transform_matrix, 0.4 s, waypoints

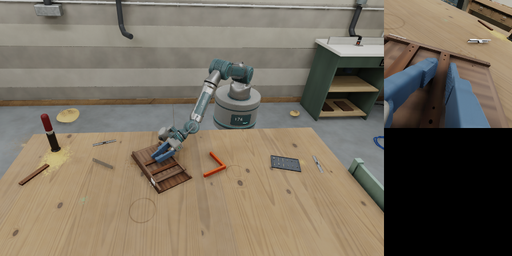R 684 -606 796, 44 -79 -43, -88 -48 -1, 21. Base. Camera 1674 -530 1654, -82 9 -56, 9 100 3
matrix: 0.196 -0.877 0.438 0.684 -0.381 -0.480 -0.790 -0.606 0.903 -0.012 -0.429 0.796; gripper: 0.021
base: 0.000 0.000 0.000

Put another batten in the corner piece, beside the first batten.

matrix: 0.193 -0.877 0.440 0.684 -0.375 -0.480 -0.793 -0.605 0.907 -0.012 -0.422 0.792; gripper: 0.016
